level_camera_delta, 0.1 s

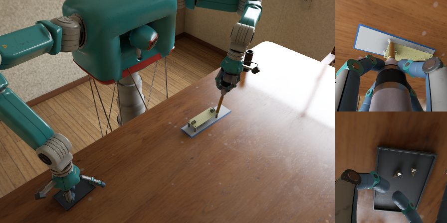R -297 790 480, 0 100 0, -22 0 98, 10, tips 0 -12 111, 96 0 109, 0 12 111, -96 0 108. L 229 664 872, -16 98 -14, 30 -8 -95, 26, tips 0 21 121, 20 0 122, 0 -19 122, -19 0 122. Base. Camera 816, 0 67 74, 100 -1 0

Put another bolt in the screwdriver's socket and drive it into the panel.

R500500500t500500500i499500500m500500500r500500500 L512507512487500512485t500475484i458506460m500537468r541508463 B500500500
